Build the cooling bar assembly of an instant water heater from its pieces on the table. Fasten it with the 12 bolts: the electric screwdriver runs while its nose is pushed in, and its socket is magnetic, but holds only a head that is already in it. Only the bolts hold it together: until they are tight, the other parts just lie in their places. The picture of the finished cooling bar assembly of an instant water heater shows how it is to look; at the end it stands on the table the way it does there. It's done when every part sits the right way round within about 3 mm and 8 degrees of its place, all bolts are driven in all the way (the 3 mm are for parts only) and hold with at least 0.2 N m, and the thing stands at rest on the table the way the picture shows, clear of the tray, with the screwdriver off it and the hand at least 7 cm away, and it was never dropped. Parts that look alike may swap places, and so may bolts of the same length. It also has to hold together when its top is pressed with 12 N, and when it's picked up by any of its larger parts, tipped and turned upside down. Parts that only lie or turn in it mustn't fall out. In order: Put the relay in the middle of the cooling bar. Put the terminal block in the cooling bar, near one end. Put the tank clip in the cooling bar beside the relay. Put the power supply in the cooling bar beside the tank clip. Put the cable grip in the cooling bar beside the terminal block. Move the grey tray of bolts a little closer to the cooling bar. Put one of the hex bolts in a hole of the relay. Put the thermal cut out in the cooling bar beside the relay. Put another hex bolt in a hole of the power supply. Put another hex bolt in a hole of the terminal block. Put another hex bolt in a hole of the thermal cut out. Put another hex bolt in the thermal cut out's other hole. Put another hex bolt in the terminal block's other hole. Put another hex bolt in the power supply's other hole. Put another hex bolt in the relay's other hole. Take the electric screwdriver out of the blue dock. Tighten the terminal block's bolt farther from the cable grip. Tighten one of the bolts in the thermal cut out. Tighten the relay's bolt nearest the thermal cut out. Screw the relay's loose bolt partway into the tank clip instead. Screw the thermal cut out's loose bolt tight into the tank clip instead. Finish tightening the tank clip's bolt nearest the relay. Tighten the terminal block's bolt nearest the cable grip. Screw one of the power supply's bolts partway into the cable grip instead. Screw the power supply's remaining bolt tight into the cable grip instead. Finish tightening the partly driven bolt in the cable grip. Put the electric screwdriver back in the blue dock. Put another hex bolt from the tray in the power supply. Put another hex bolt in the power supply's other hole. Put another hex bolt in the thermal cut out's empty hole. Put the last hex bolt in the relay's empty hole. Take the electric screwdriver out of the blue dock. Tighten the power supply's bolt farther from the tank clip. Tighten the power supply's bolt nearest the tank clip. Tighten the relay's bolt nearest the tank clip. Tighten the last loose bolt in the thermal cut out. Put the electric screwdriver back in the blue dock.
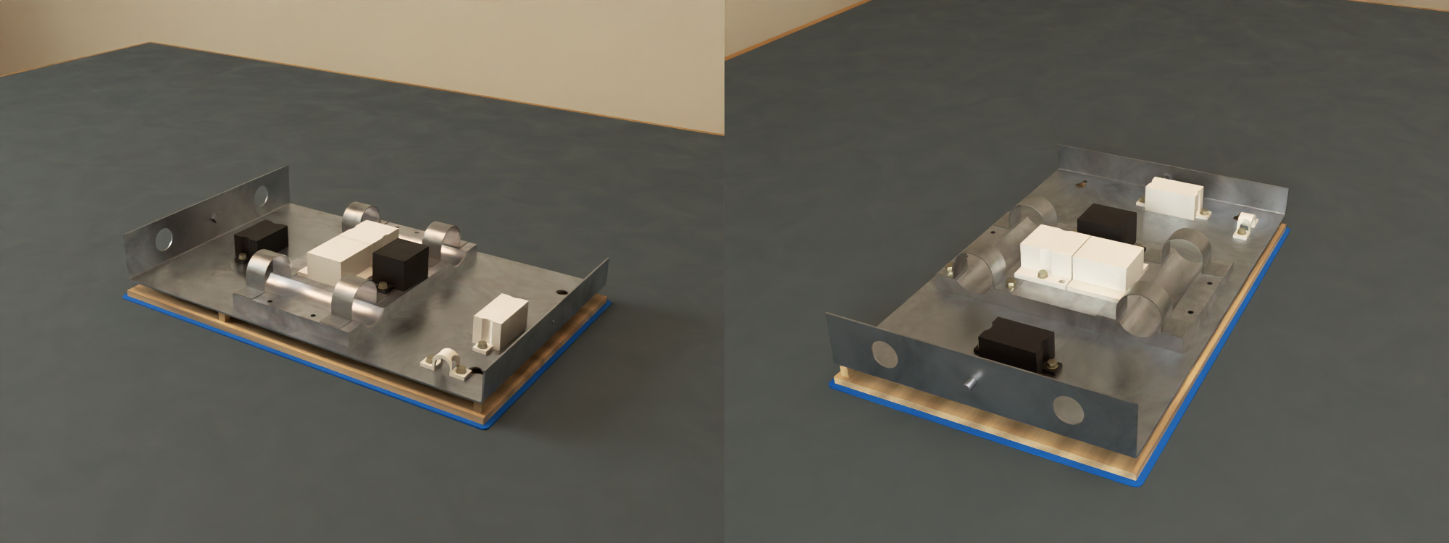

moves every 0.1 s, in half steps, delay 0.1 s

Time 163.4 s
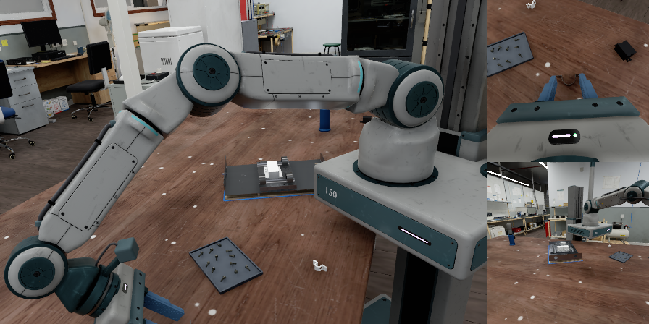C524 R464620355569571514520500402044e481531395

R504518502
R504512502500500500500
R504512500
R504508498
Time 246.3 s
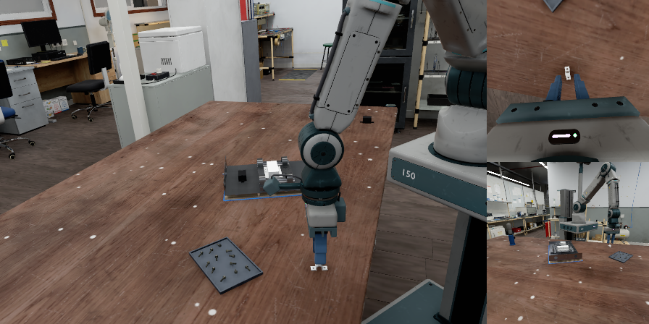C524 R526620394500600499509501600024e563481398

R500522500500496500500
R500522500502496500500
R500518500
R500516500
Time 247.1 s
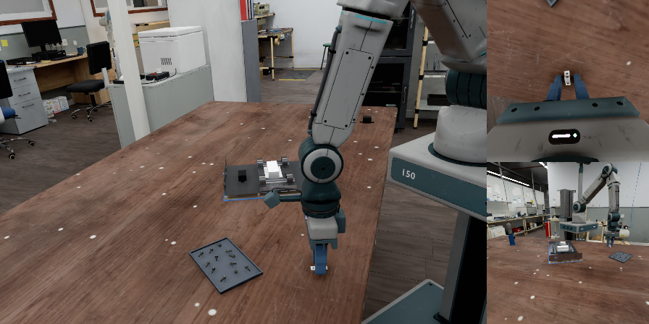C524 R527626394500600500505500600024e559485397

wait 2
R500500500500500500496
hold
R500500500500500500496
hold
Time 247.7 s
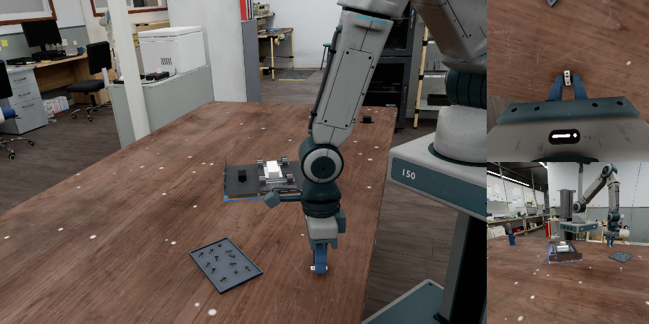C524 R527626394500600500505500600020e559485397

R500500500500500500496
hold
R500500500500500500497
hold
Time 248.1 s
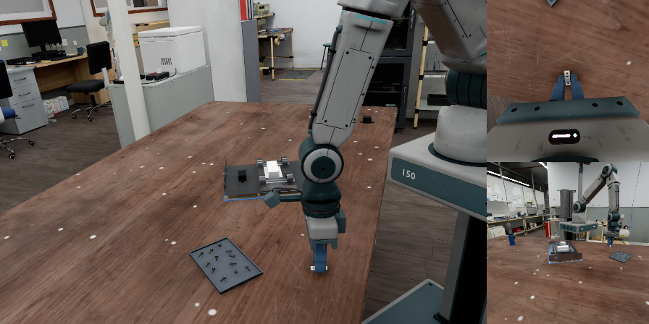C524 R527626394500600500505500600012e559485397

R500500500500500500497
hold
R500496500
R500484500500500500506
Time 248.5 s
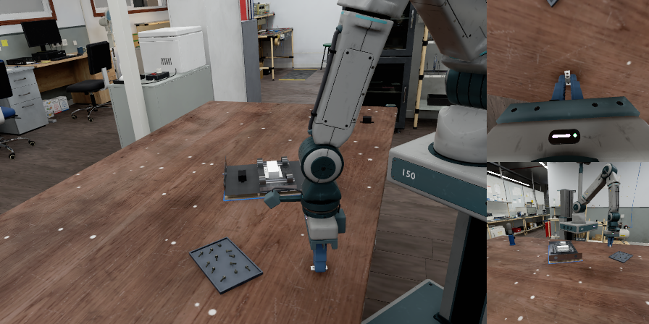C524 R527626394500600500505500600010e559485397

R500476498
R500478498
R500486498
R500492500
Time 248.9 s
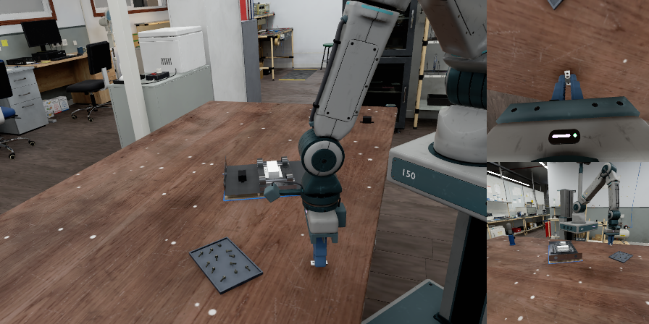C524 R527622394500600500505500600010e562483397

hold
hold
hold
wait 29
R500486502
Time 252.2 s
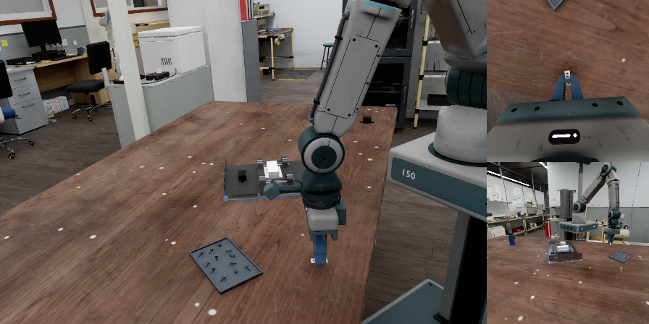C524 R527621394500600500505500600010e562482397

R502466506
R505442518
R506424532
R508414544
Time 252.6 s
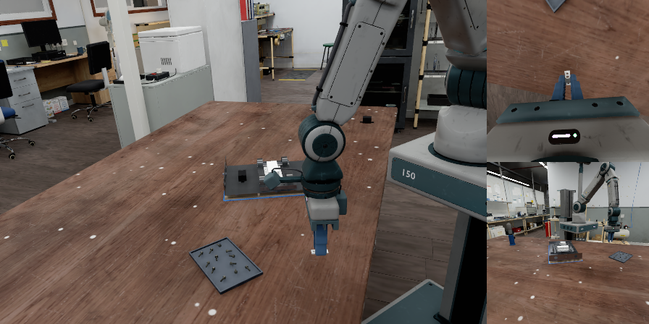C524 R527614396500600500505500600010e567477399

R510410552500498500500
R511412560
R513418569
R518434579500498498500
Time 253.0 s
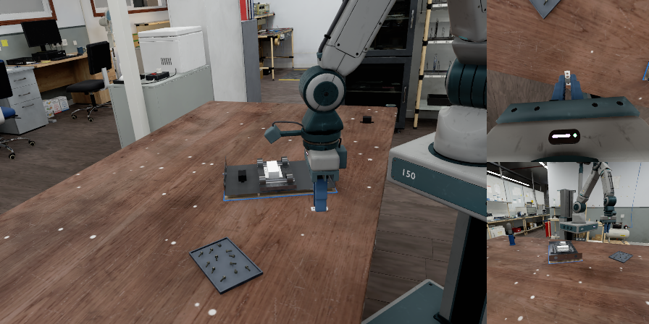C524 R529596406500600500504500600010e580465410

R520450589
R521468597502498500500
R521480603502498500500
R523492605
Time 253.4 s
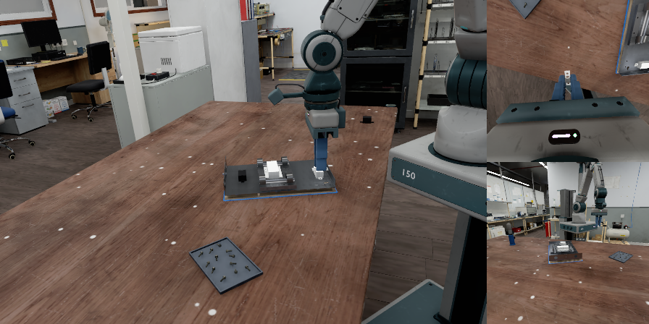C524 R533584425500600499503501600010e590459422

R521500605500498500500
R521510603500496500500
R521524599
R518544593e449518514
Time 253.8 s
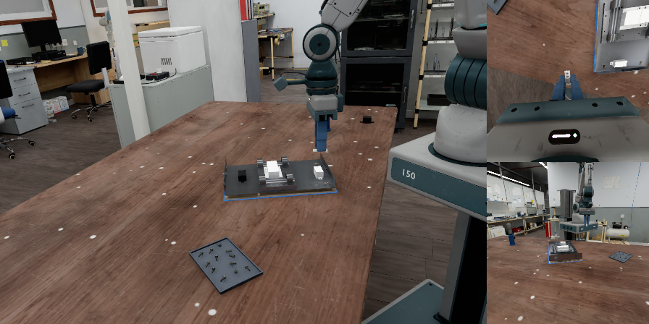C524 R537584447500600499501501600010e590457431

R516560585502498500500
R516574573
R515582565
R513582555
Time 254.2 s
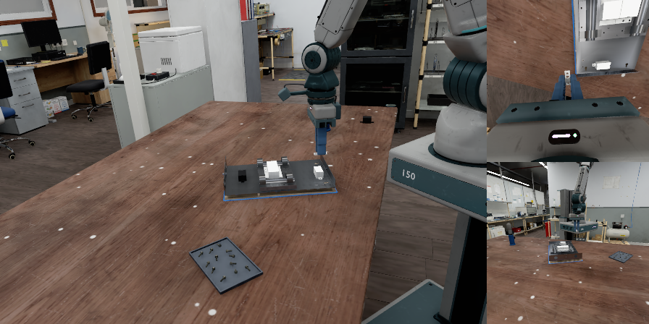C524 R541596465500600500500500600010e577463436

R510574544
R505564528
R501556516
R500544506
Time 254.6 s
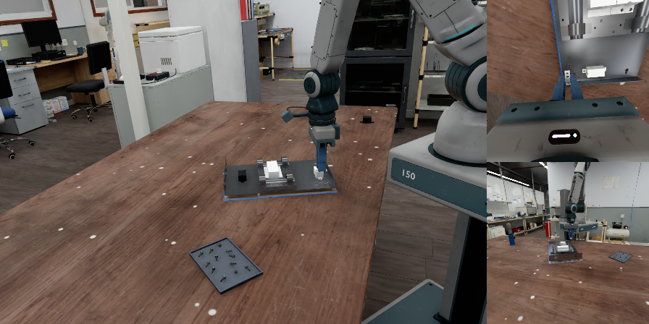C524 R543612474501600500500500600010e563472449

R500532502
R500518500
hold
hold
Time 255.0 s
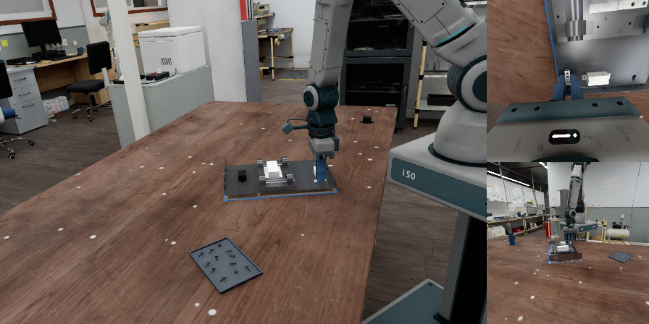C524 R543620475500600500500500600010e558476456

hold
hold
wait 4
R500504500
R500510502
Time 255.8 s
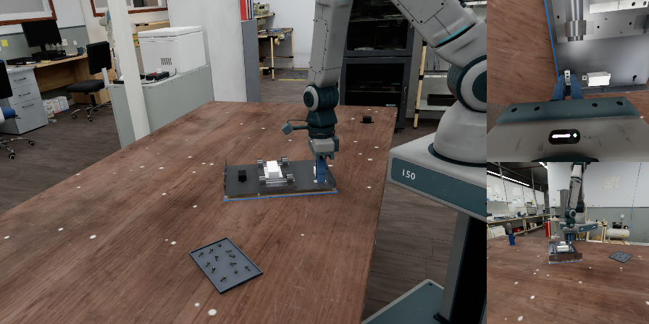C524 R543620475500600500500500600010e558476456

R500512502500498500500
R500508502
R502506500
R500506498
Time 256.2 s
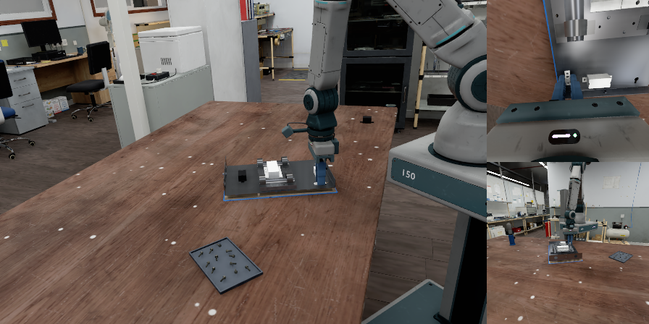C524 R543622476500600500499500600010e557478458

R500504498
hold
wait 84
R500502500500500500515
R500502500500500500506
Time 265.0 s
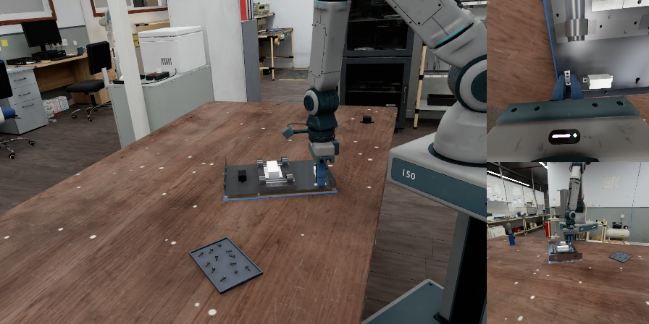C524 R543622475500600500499500600010e557478459

R500502500500500500496
hold
R500498500500500500496
R498482498
